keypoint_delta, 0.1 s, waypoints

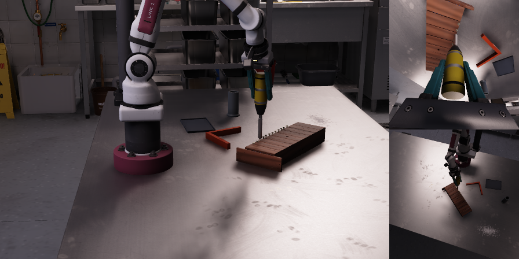R 191 436 1704, 16 94 31, -89 0 45, 37. Camera 621, 0 30 95, 100 1 0

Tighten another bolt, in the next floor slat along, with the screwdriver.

R500501499491500506509500497
